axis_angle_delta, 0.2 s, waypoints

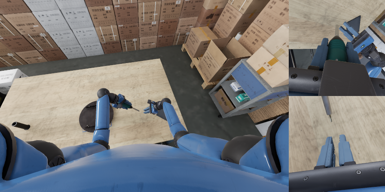R 461 -18 91, 0 69 -73, 100 0 0, 14. L 458 117 221, 0 -58 -81, 50 -70 50, 36. Base. Camera 98 -1 993, 50 -1 -87, -2 -100 0

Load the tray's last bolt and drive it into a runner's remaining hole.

right position: 0.0 0.0 0.0; rotation: 0.22 -0.06 0.97 0.5
left position: -2.3 8.3 0.0; rotation: 1.00 0.01 -0.03 13.0; gripper: 2.7
base: 0.0 -0.1 0.0
